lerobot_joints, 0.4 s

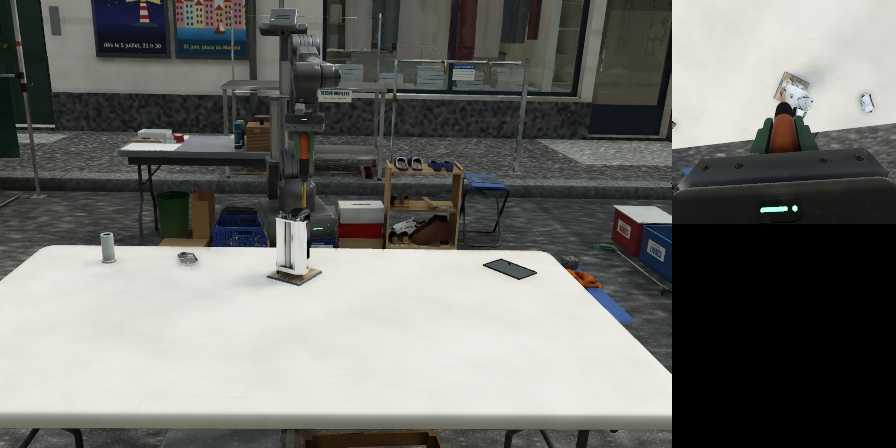R joints 1 24 68 0 89 15, 545 -72 1158, -1 0 -100, -27 -96 0, 30. Torso joints 445. Base. Camera 2268 -432 1518, -92 25 -31, 25 97 2
{"j1.pos": 0.7, "j2.pos": 23.6, "j3.pos": 67.5, "j4.pos": -0.3, "j5.pos": 89.0, "j6.pos": 15.2, "grip.pos": 27, "t1.pos": 445.0, "forward.pos": 0.0, "left.pos": 0.0, "turn_left.pos": 0.0}

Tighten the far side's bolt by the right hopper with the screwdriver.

{"j1.pos": 1.1, "j2.pos": 24.2, "j3.pos": 69.3, "j4.pos": -0.4, "j5.pos": 86.6, "j6.pos": 14.8, "grip.pos": 0, "t1.pos": 445.1, "forward.pos": 0.1, "left.pos": 0.2, "turn_left.pos": 0.0}
